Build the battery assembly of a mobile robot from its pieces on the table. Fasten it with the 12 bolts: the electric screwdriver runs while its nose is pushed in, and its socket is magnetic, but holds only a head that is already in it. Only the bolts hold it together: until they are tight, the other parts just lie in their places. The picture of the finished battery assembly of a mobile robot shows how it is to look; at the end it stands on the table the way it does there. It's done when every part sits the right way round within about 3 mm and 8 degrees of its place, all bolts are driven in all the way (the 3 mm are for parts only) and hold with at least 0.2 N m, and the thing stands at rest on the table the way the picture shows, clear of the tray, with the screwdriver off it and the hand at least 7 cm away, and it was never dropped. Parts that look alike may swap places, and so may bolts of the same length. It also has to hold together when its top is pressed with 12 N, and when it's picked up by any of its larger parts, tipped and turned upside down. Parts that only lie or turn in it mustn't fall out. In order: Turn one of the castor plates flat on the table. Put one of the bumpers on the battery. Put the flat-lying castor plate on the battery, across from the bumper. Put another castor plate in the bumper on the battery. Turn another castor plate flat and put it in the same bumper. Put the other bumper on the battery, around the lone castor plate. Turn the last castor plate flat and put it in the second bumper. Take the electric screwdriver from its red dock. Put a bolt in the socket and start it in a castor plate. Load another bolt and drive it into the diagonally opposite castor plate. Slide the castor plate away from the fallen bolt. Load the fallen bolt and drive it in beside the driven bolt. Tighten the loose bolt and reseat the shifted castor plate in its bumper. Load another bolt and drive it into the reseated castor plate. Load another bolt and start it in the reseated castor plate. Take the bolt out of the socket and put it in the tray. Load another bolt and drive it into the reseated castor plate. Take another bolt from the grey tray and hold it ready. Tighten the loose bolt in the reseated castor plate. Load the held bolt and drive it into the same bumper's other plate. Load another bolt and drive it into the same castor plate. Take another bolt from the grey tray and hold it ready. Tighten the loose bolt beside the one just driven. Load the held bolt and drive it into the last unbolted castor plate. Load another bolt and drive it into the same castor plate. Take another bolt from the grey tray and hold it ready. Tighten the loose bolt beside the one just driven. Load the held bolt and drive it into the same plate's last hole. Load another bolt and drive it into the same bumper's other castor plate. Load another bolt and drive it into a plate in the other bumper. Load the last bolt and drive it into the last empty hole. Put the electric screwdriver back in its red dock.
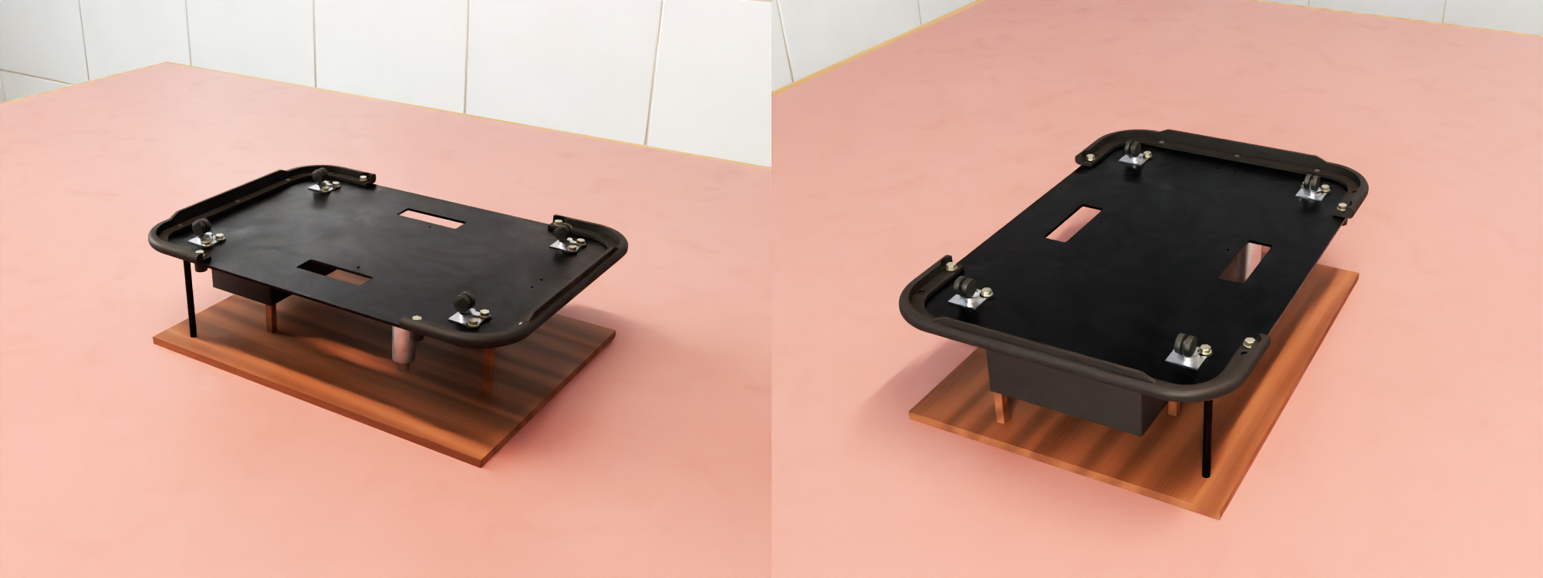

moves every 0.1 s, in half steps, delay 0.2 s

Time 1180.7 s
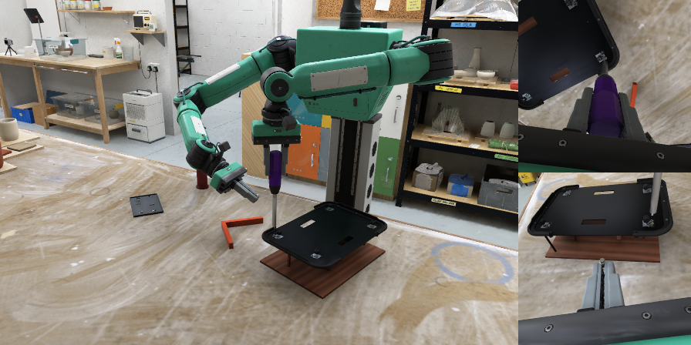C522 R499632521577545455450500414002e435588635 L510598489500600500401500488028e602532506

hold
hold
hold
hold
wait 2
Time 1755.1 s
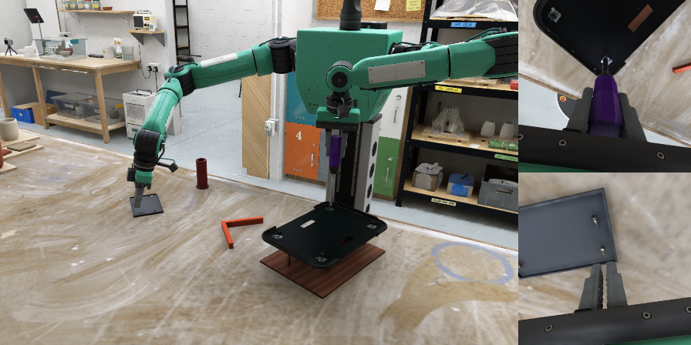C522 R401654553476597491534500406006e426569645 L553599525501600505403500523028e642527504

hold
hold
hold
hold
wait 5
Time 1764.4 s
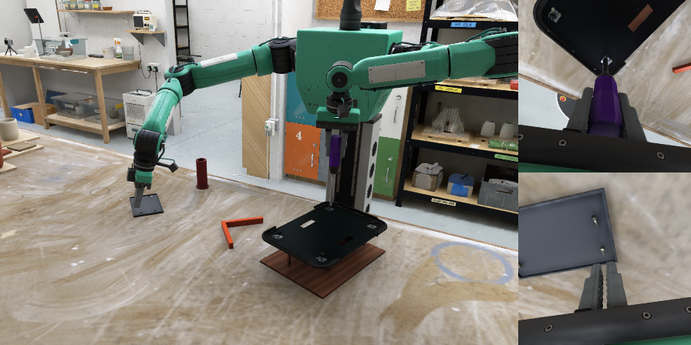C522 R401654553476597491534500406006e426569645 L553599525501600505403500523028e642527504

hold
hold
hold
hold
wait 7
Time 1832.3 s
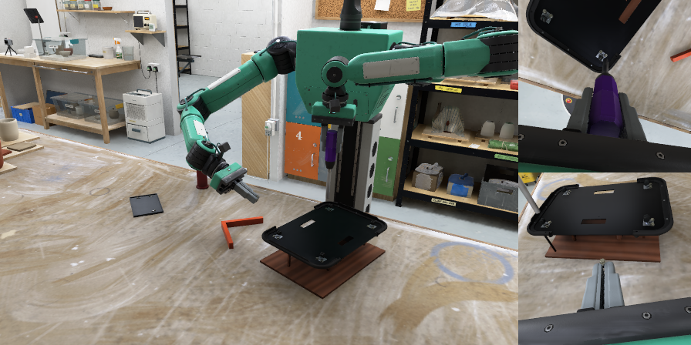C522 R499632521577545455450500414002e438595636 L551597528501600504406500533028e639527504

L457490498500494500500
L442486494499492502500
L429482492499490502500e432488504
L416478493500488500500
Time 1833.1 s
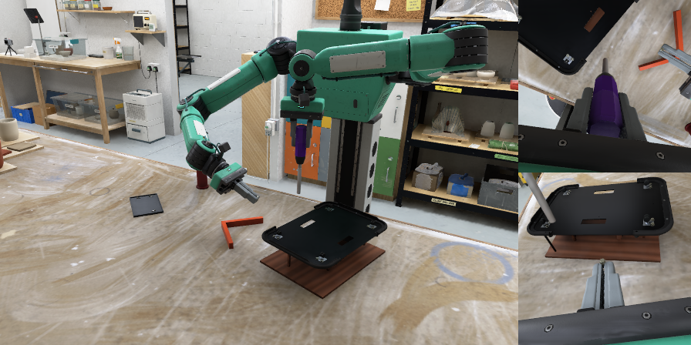C522 R499632521577545455450500414002e438595636 L526592525501600505403500522028e616524505

L425482494499490502500
L440484493499492502500
L455486494499494502500
L472490497499496502500
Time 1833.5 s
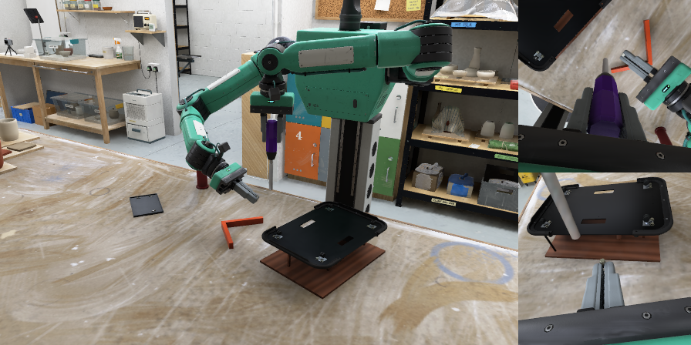C522 R499632521577545455450500414002e438595636 L507588523501600505401500513028e599524509

L486492499
L496494499500498500500
hold
hold
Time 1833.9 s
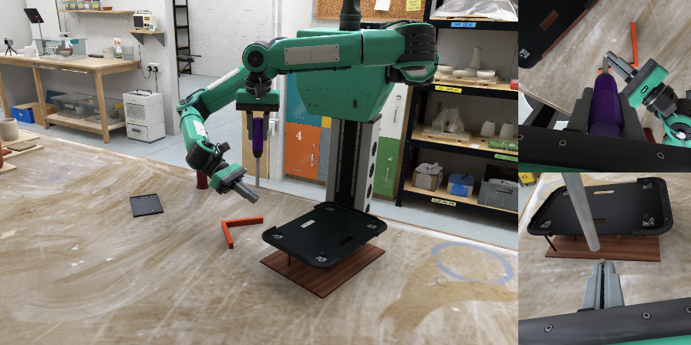C522 R499632521577545455450500414002e438595636 L499587522500600504401500510028e592524512

hold
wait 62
L504498501
L504500501
L504506501
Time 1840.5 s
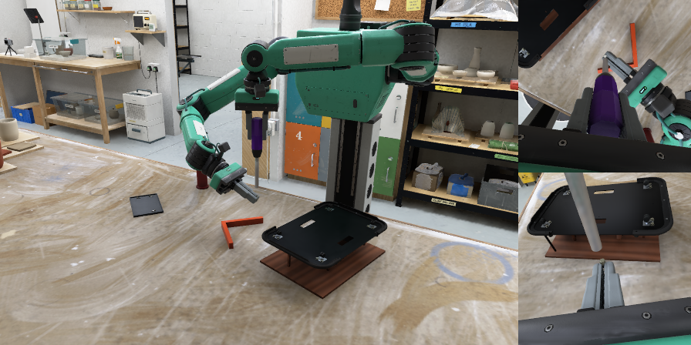C522 R499632521577545455450500414002e438595636 L499586522500600504400500509028e592524512

L504512498
L504516498
L504516498
L503512500
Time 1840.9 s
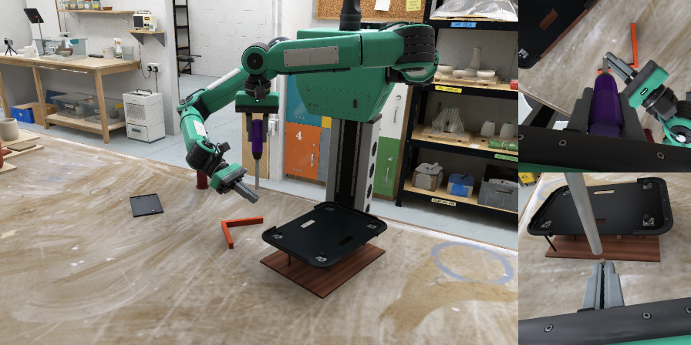C522 R499632521577545455450500414002e438595636 L499588522501600504400500509028e592525512

L503506500
hold
L503500500
L504500501
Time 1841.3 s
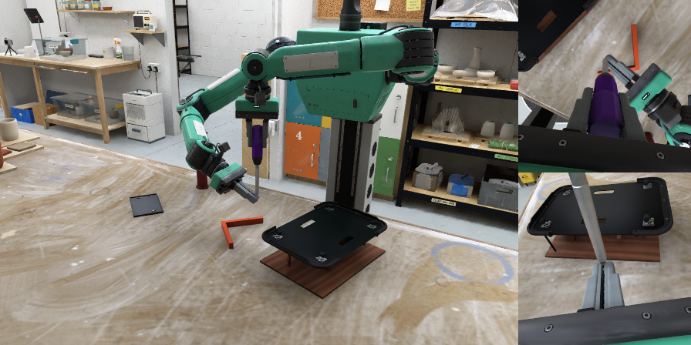C522 R499632521577545455450500414002e438595636 L499592521500600504400500509028e592527511

L506498505500498500500
L506496505500496500500
L502496504500494500500
L499498502500492500500
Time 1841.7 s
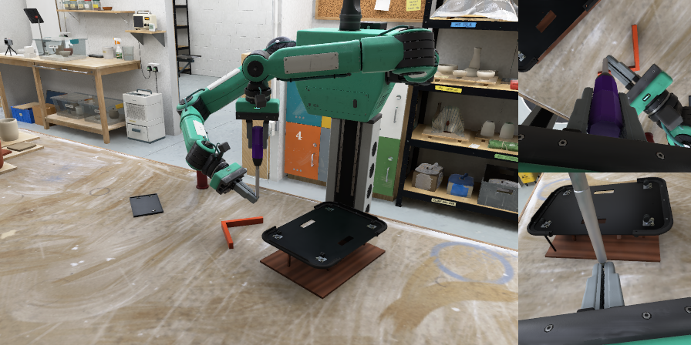C522 R499632521577545455450500414002e438595636 L500592522501600504400500509028e592527511

L498498499500492500500
L504498498500498500500
L506498502499506502500
L506498505499514502500
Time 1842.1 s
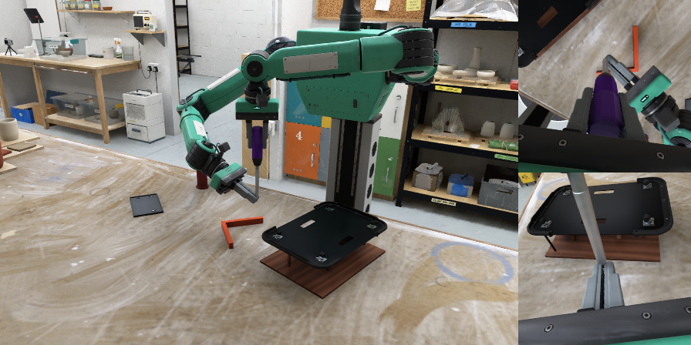C522 R499632521577545455450500414002e438595636 L499592522501600504400500503028e591527511

L502498504500520500500
R502496501 L500498500
L501496498502498501500
L504496498502490501500
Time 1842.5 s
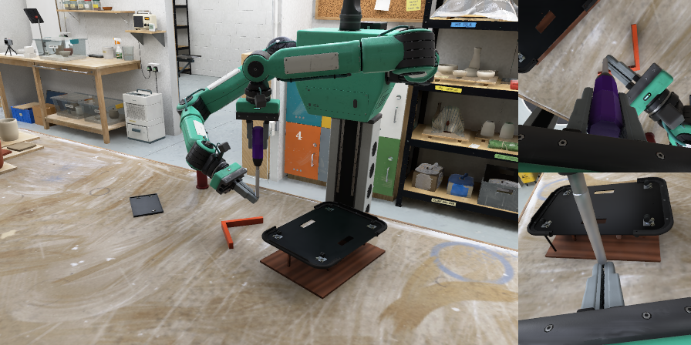C522 R499632521577545455450500413002e438595636 L499593522500600504401500513028e592527511

hold
L504498501
L503498502
hold
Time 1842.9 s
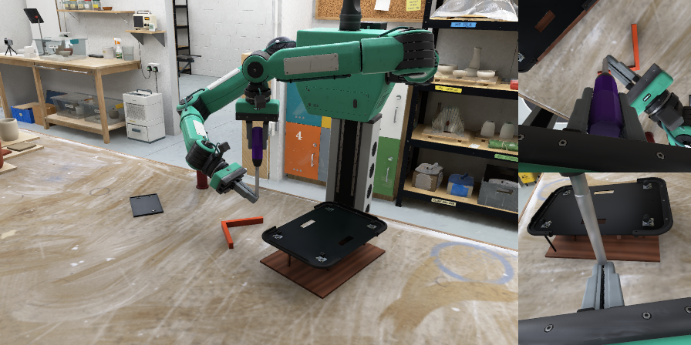C522 R499632521577545455450500414002e438595636 L499593521500600505400500510028e592527511

hold
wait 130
R502498501500500500509
hold
hold
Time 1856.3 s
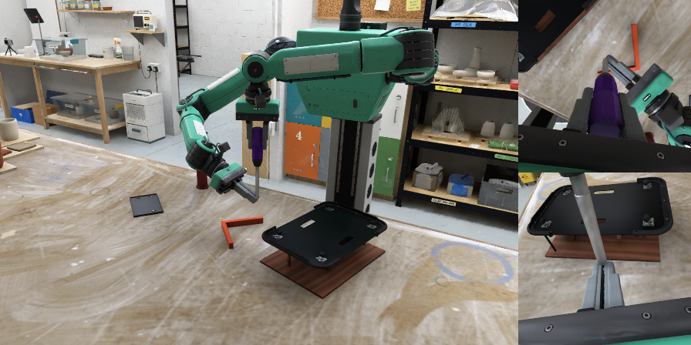C522 R499632521577545455450500414003e438595636 L499593522500600505400500510028e592527511

hold
hold
R499496504 L506492502
R494494508500502503500 L513490502
R485492514502506504500 L524490505
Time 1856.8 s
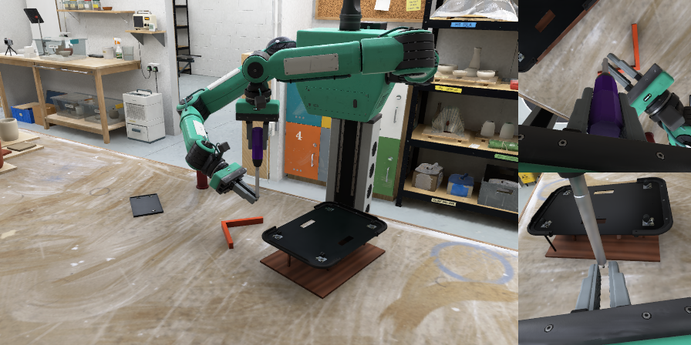C522 R499632521577545455450501414011e438595636 L499593522500600505400500510028e592528511

R473494520505514506497 L537494507
R461496526508520509505 L553496509
R446502532512528511500 L572500511e557490483
R437510538515538516500 L586506514
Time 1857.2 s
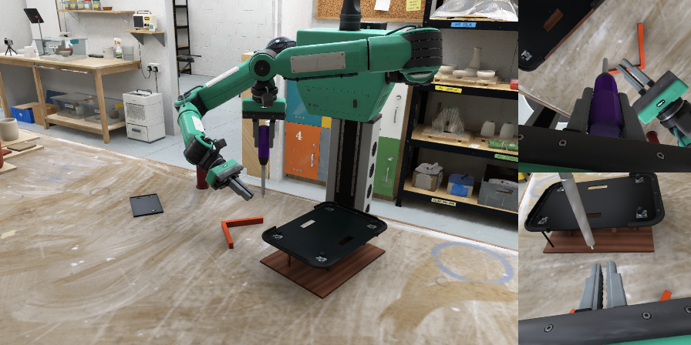C522 R493631524572549451443501418005e435593640 L505592523500600505400500510028e596526509

R432514542520544520500 L597508517
R428516544524548518500 L604510517
R428518544525550516500 L600512517
R426518547528552516500 L586514514
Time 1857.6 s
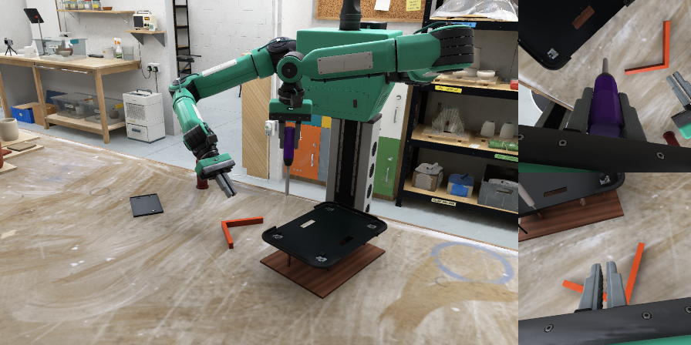C522 R479634532549564441422502437006e428581652 L524594526500600504400499510028e612524505

R422518549529552514500 L570514510
R422520549530554510500 L552512506
R423518550531554505500e496486512 L535510506
R424516553532552504500 L519506504
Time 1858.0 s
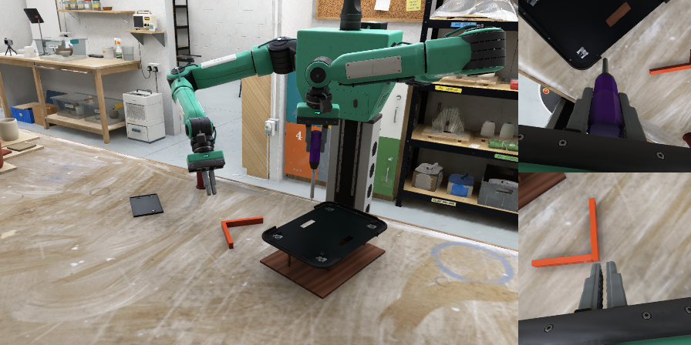C522 R462638543519580443404502472006e425573660 L541597528500600505400499510028e629526503

R426512552533552502500 L509502504
R431514553534552498500
R434514553532554494500
R434516556532552491500
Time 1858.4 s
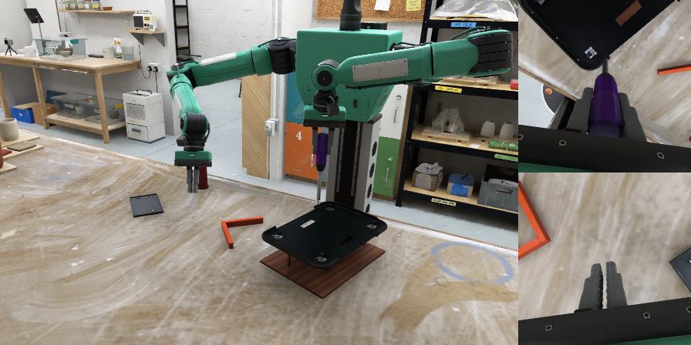C522 R446642554498592460401503512006e424570663 L544599529500600505400500510028e633527503

R434516558530552490500e500492497
R436514557528552486500
R437514555527552483500
R438518551525552479500
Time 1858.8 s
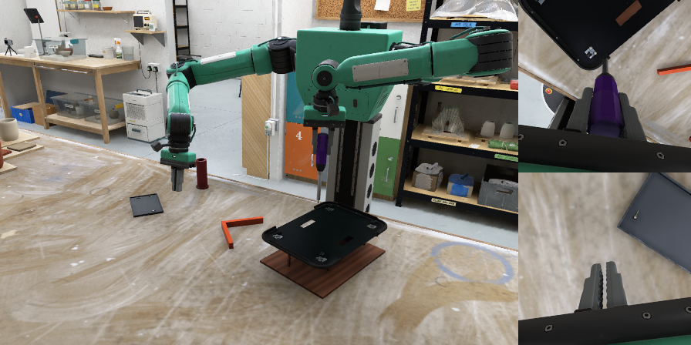C522 R431646566494598484413503550006e424568664 L544599529500600505400500510028e633527503

R440516548523552479500
R446514547520548480500
R450512548518546479500
R460512540514538481500
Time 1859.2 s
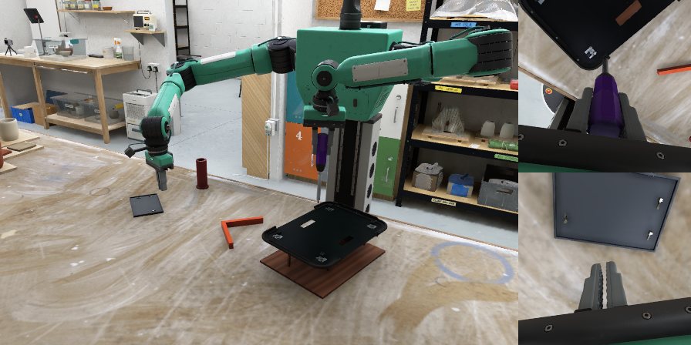C522 R417650576507600502440502580006e424568664 L544599529500600505400500510028e633526503

R469512532509530484500
R477510521506522489500
R483508513505516494500
R492506507
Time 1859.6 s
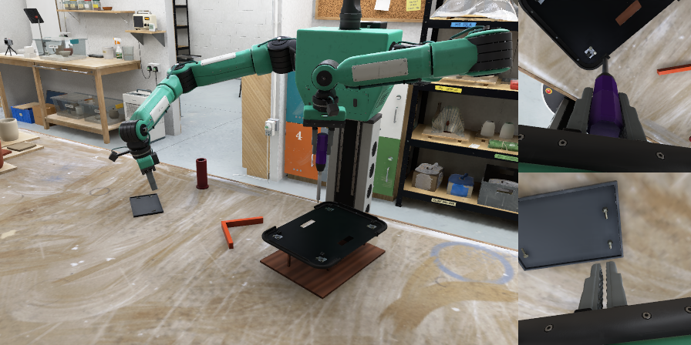C522 R408653584522597508463501593006e424570664 L544599529500600505400500510028e633526503

R499504504
R502502504500500500500
hold
hold
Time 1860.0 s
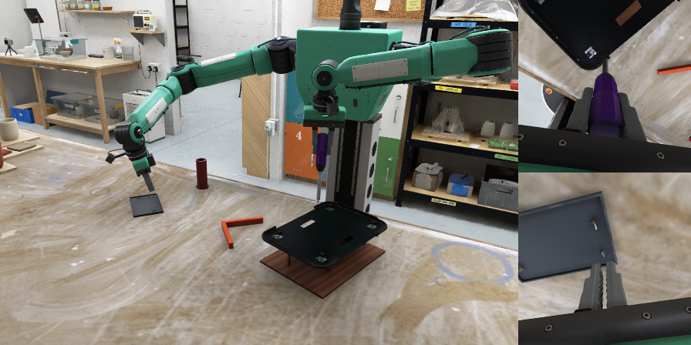C522 R406655585525597508468500595006e425571664 L544599529500600505400500510028e633526503

R503496500
hold
hold
hold
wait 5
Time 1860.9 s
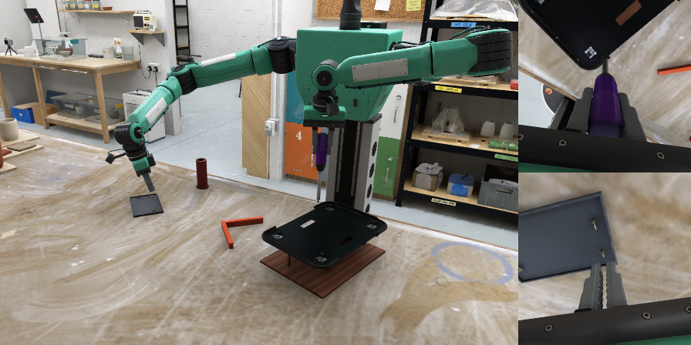C522 R406655585525597508468500595006e425571664 L544599529500600505400500510028e633526503

hold
hold
hold
hold
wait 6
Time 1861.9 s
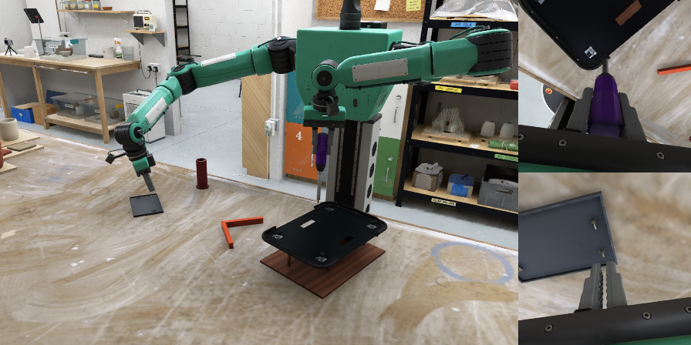C522 R406655585525597508468500595006e425571664 L544599529500600505400500510028e633526503

hold
hold
hold
hold
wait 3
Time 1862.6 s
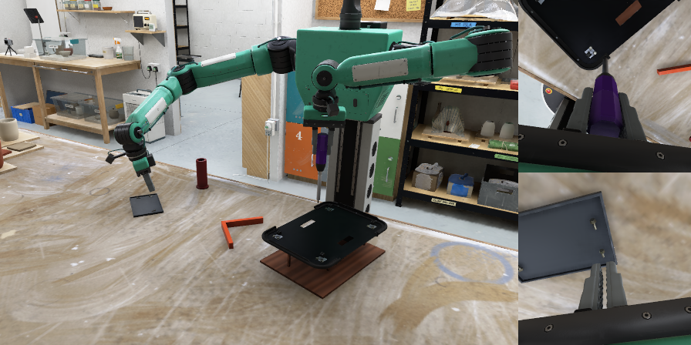C522 R406655585525597508468500595006e425571664 L544599529500600505400500510028e633526503

hold
hold
hold
hold
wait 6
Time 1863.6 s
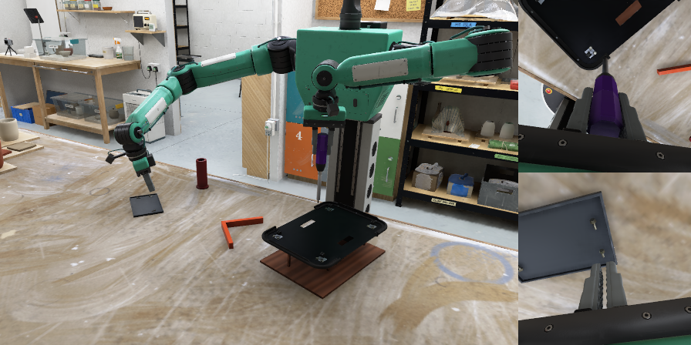C522 R406655585525597508468500595006e425571664 L544599529500600505400500510028e633526503

hold
hold
hold
hold
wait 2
